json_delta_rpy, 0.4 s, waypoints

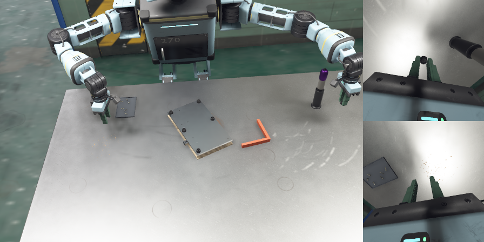R 480 -356 121, 0 0 -100, 98 -18 0, 32. L 479 696 126, 0 0 -100, -99 -17 0, 18. Base. Camera 1689 45 1287, -70 -4 -71, 2 100 -8

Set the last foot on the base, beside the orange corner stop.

{"right": {"position": {"x": 0.3, "y": 0.0, "z": 2.0}, "rotation": {"roll": 0.0, "pitch": -0.3, "yaw": 0.0}}, "left": {"position": {"x": 18.2, "y": -151.2, "z": 5.5}, "rotation": {"roll": 0.1, "pitch": -0.1, "yaw": -0.1}, "grip": 0.14}, "base": {"forward": -0.1, "left": 0.0, "turn_left": 0.0}}
